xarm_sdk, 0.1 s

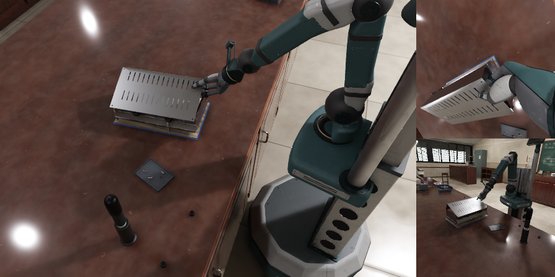R 530 124 137, 86 45 -25, -10 -33 -94, 0, tips 14 41 124, 21 52 125, 4 53 126. Base. Camera 13 847 944, 34 -53 -78, -84 -53 -1
arm.set_servo_cartesian([529.6, 123.6, 137.0, -104.7, -13.6, -58.5])
arm.set_gripper_position(0)
arm.move_thumb(14.1, 40.9, 123.6)
arm.move_index(21.1, 51.7, 125.0)
arm.move_middle(3.5, 53.2, 125.9)
base.move(0.0, 0.0, 0.0)

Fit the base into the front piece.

arm.set_servo_cartesian([528.5, 124.5, 137.1, -104.7, -13.5, -58.6])
arm.set_gripper_position(1)
arm.move_thumb(16.6, 46.9, 121.6)
arm.move_index(20.9, 49.7, 124.2)
arm.move_middle(3.9, 47.4, 123.0)
base.move(0.2, 0.0, 0.0)
